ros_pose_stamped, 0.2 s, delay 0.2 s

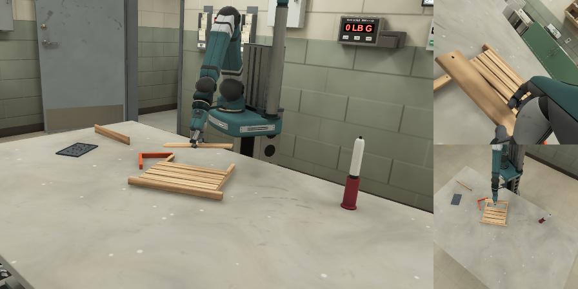R 386 379 80, 1 -1 -100, 66 75 -1, 20, tips 16 23 107, 17 71 107, 7 45 63. Base. Camera 905 1599 501, -42 -86 -29, -90 42 6
pose: {position: {x: 0.3859, y: 0.3792, z: 0.0804}, orientation: {x: 0.353, y: 0.936, z: -0.005, w: 0.005}}
gripper: {position: 0.0200}
thumb: {thumb_x: 0.0165, thumb_y: 0.0228, thumb_z: 0.1065}
index: {index_x: 0.0169, index_y: 0.0707, index_z: 0.1070}
middle: {middle_x: 0.0065, middle_y: 0.0450, middle_z: 0.0629}
base: {forward: 0.0000, left: 0.0000, turn_left: 0.000}

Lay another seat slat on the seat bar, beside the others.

pose: {position: {x: 0.3832, y: 0.3831, z: 0.0799}, orientation: {x: 0.353, y: 0.936, z: -0.003, w: 0.004}}
gripper: {position: 0.0053}
thumb: {thumb_x: 0.0174, thumb_y: 0.0337, thumb_z: 0.1030}
index: {index_x: 0.0189, index_y: 0.0612, index_z: 0.1034}
middle: {middle_x: 0.0065, middle_y: 0.0450, middle_z: 0.0628}
